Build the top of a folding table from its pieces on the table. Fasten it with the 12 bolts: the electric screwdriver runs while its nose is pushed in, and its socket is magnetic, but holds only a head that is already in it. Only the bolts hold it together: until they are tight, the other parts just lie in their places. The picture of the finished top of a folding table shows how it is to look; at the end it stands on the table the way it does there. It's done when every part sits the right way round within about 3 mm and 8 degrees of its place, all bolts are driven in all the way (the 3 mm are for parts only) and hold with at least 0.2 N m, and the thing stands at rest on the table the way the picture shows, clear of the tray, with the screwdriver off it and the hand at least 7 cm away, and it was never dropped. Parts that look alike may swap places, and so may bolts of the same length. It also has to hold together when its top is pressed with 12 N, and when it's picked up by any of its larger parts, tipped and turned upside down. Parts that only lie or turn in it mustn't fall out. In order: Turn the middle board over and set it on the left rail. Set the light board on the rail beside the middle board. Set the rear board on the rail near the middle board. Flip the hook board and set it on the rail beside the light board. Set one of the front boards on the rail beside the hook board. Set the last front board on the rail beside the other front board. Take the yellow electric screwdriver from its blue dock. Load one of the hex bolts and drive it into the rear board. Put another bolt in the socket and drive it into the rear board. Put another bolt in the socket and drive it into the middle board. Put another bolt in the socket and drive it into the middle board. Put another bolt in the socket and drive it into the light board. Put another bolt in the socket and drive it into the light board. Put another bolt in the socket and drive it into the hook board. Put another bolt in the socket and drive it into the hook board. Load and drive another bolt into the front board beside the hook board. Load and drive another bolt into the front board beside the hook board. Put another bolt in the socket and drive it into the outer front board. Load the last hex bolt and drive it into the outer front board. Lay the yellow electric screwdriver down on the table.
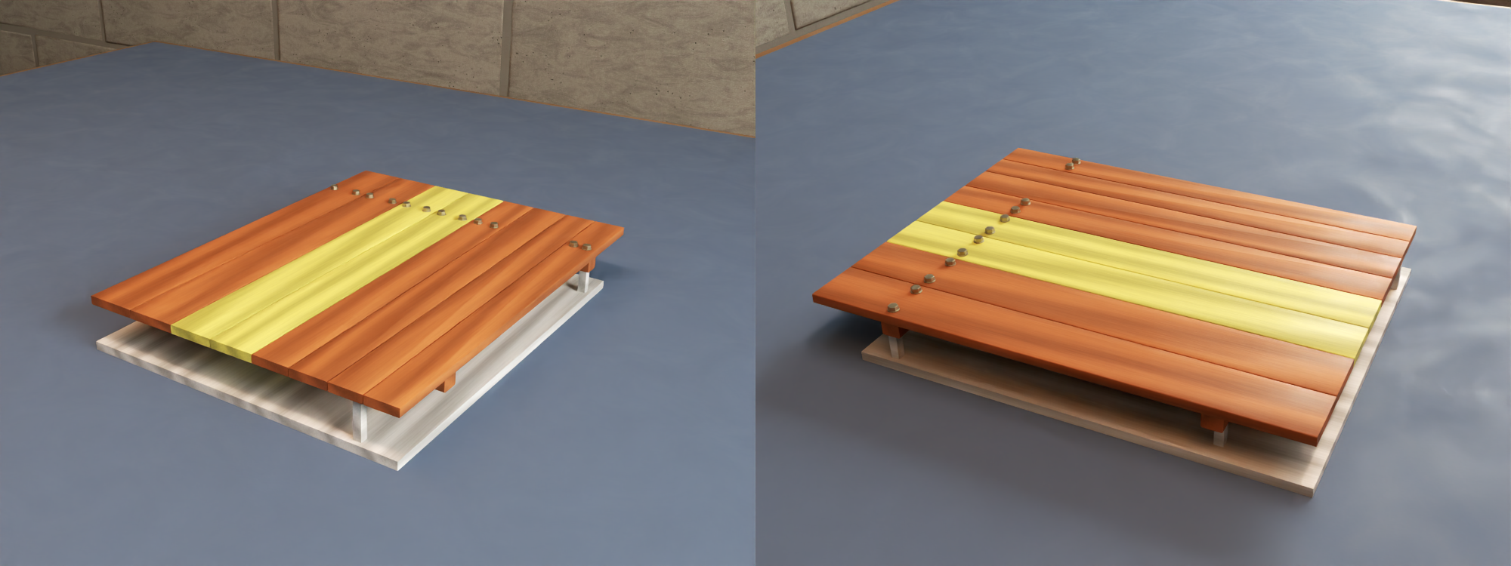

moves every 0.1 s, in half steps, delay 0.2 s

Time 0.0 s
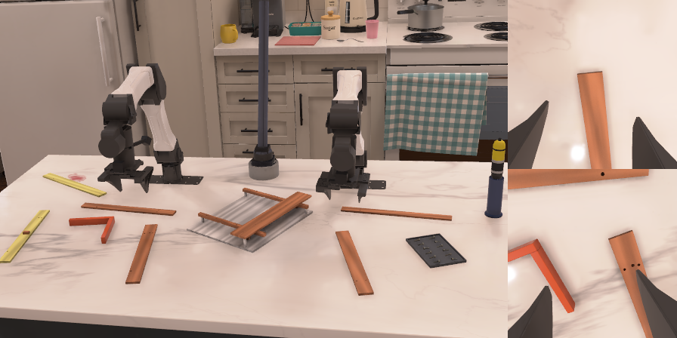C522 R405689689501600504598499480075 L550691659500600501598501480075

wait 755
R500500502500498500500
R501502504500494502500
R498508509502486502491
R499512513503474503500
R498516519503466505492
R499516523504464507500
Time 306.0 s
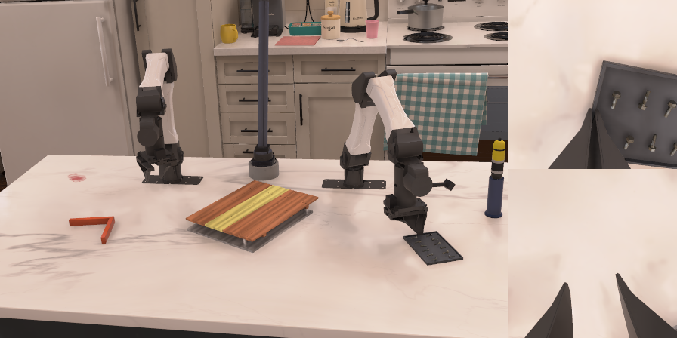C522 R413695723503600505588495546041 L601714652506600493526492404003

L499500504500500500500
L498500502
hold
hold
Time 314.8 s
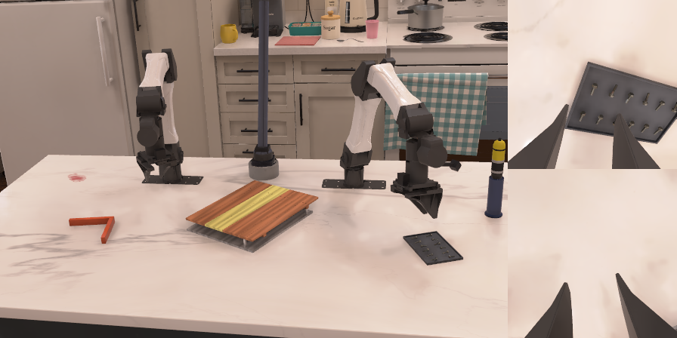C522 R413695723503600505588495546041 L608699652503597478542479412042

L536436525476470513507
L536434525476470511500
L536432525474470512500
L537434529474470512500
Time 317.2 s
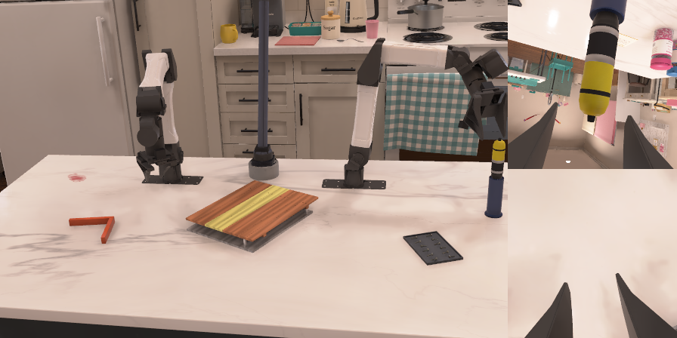C522 R413695723503600505588495546041 L657661685518552416598497519060

hold
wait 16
L502508498500500502503
L501508494
L500510490500500502492
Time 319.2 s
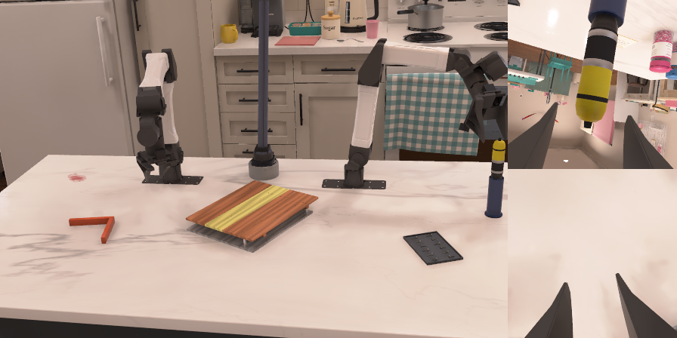C522 R413695723503600505588495546041 L658661684518552416598498520060

L503512483
L503518475500500502495
L504520471
L504520471498500500500
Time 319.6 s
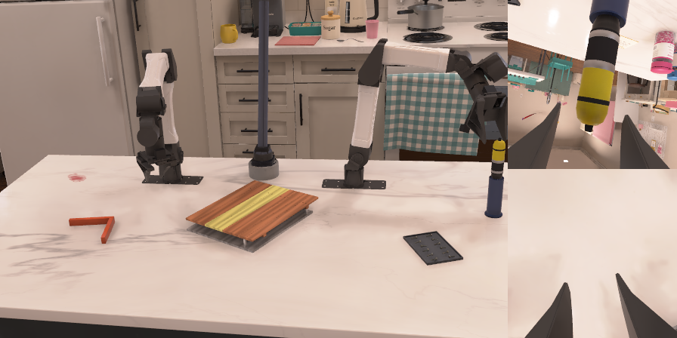C522 R413695723503600505588495546041 L658662683518552416598498520055

L505516476
L503512483
L502508491
L501508496502500502503
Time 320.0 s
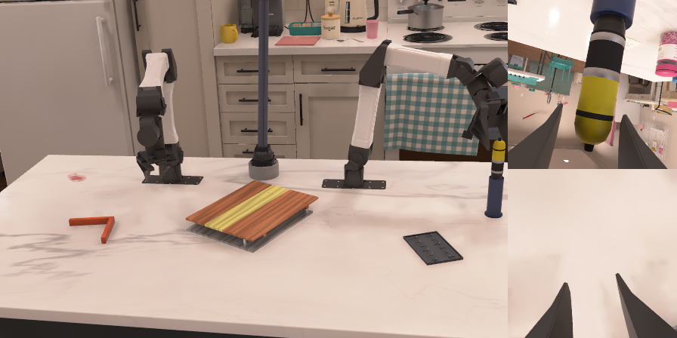C522 R413695723503600505588495546041 L658665678517551416598498519051

hold
L502506498500500502496
L502502498500500500500
L499502496
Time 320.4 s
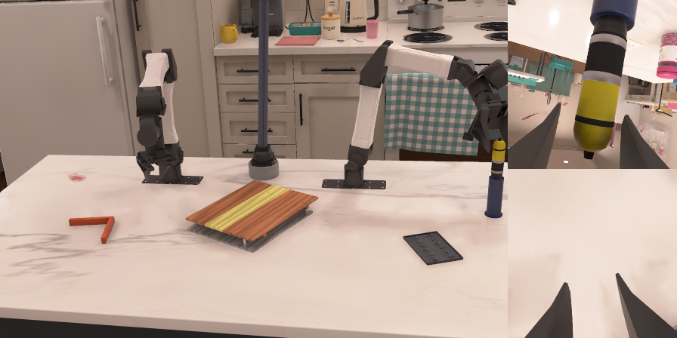C522 R413695723503600505588495546041 L658666676517551416598499519054

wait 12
L502502500500500500460
L502502500500500500460
L499502496500500500460
hold
hold
L502504500500500500460
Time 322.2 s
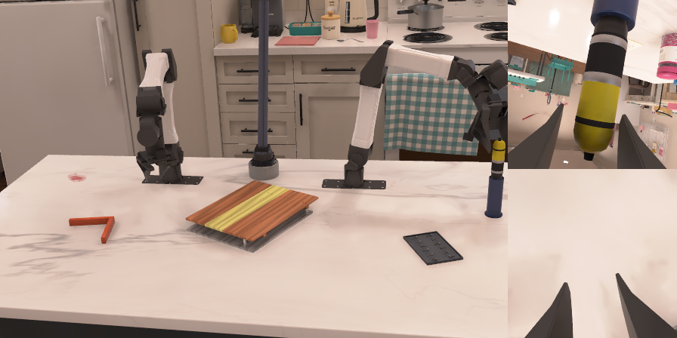C522 R413695723503600505588495546041 L658666676517551416598499519050

L500504500500500500490
L497502497500500500490
L497504497500500500490
L500504500
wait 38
R502500502502500498505
R505500497499500496500 L500490498500500498500
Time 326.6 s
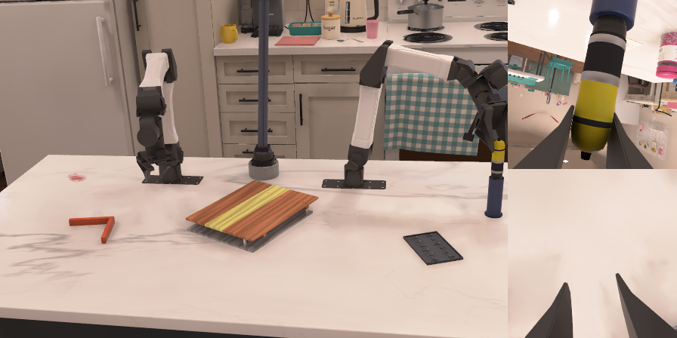C522 R413695723503600505588495546041 L658666676518551416598498520032

R510500490497500495500 L501474496497502497500
R519500473492498490500 L501444496494502493500
R530502457486496484503 L501410494492504490500
R538502447482494483500 L502390491
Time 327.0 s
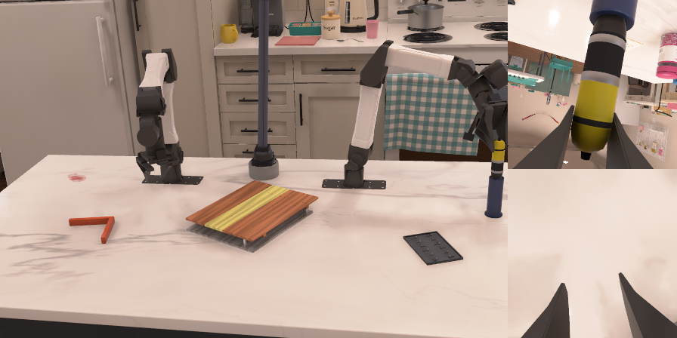C522 R415695723505600504588494547046 L659665676518551416598499520032

R544502446482494481504 L502386489491504488500
R546500445482492481500 L500392492
R548498445484492481503 L500398492
R550494448483492479500 L500406492
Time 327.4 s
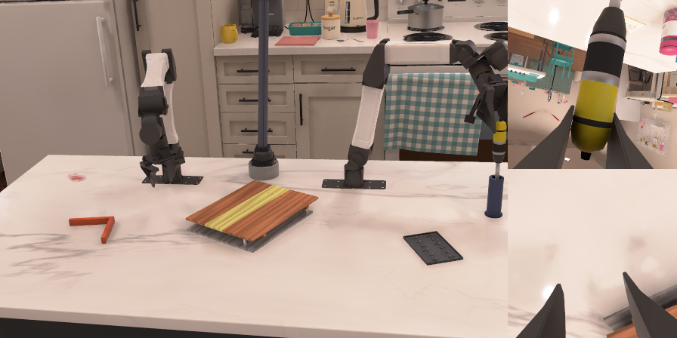C522 R422696713517598493585488551053 L658650676518550415598498519032

R551494450483492479503 L500414492
R551492452483490479500 L491426486492506491500
R553490452484490481500 L479438476492510491500
R551486452484490481500 L452452455492518491500
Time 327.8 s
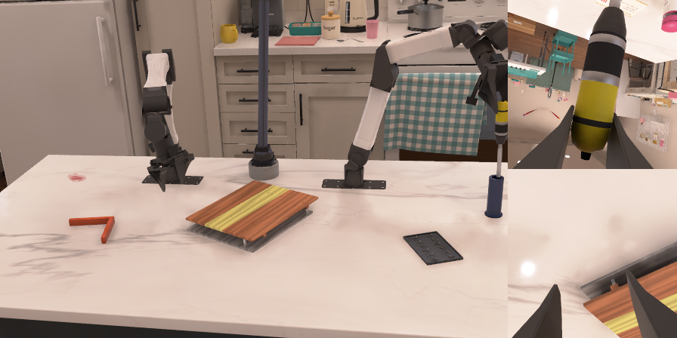C522 R432695703531594484580483558059 L658637675518550415598498519032

R552482454484488481500 L426464432492526493500
R548482457486488481500 L410472421491530494500
R549482461486488481500 L400472425491532494500
R549482463485488479500 L394468435491532494500
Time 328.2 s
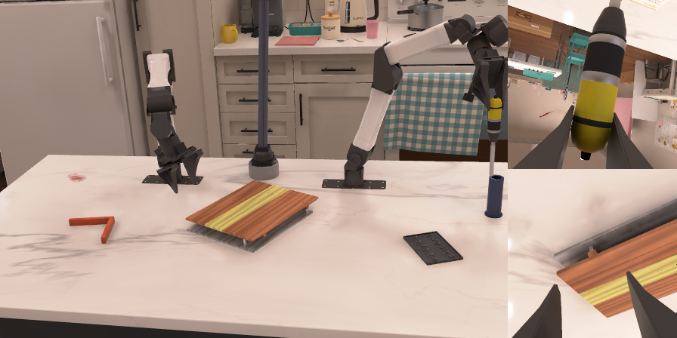C522 R441692695544587478573480565059 L648634666508550414600498508032

R552480464485488479500 L389462442488534492500
R553478468486486481500 L384462447488534492500
R555476470486486481500 L383464451489534494500
R553474472486486481500 L383468457489534494500
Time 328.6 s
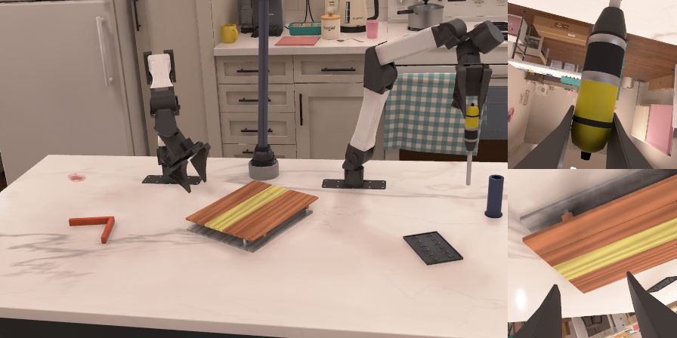C522 R451689688557578474564476573059 L628634654490550414599500488032

R553474472486486481500 L382472466489534496500
R554472474488484482500 L380474472489534496500
R554472476488484482500 L375474478487536497500
R552472477488484480500 L374478486487536497500
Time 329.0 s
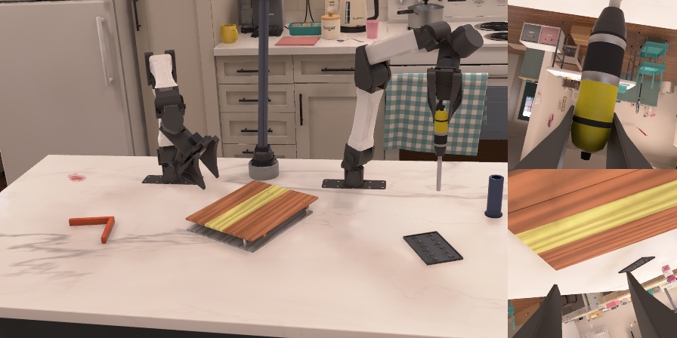C522 R460684684568569474555476580059 L609634647474550417595500470032

R551472481488484480500 L378478493487536497500
R551472481488484482500 L379478499487536499500
R552472485488482482500 L376478504485536499500
R548472488488482482500 L374478513485538499500
